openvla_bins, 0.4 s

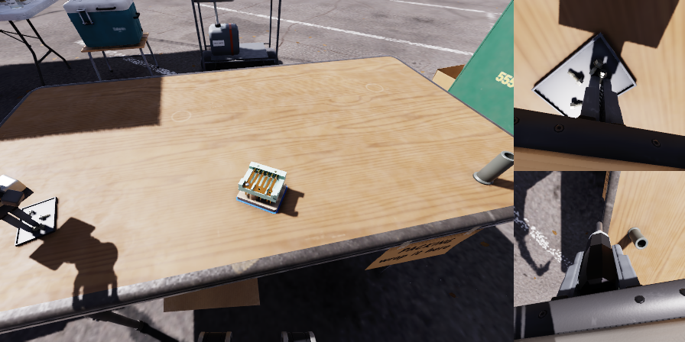R 641 -66 323, 0 66 75, -56 -63 55, 33. L -551 130 529, 0 66 75, -36 70 -61, 3. Base. Head 0 49. Camera 501, 0 -66 -75

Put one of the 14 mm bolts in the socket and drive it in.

128 128 128 128 128 128 0 128 128 128 128 128 128 0 128 128 128 128 128
